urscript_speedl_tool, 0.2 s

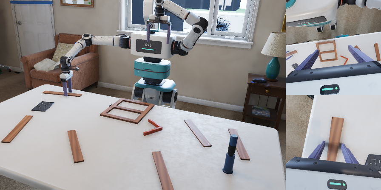R -561 752 1869, 0 100 0, -16 0 -99, 70. L 111 305 1744, 0 100 0, 93 1 -38, 128. Base. Camera 767, 1 37 93, 100 -3 0

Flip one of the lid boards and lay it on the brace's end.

speedl(in_tool([0.000, -0.001, 0.002, 0.00, 0.00, 0.00]), a=5) # right
rq_move(193) # right
speedl(in_tool([0.000, 0.000, 0.000, 0.00, 0.00, 0.00]), a=5) # left
rq_move(0) # left
set_base([0.000, 0.000, 0.00])
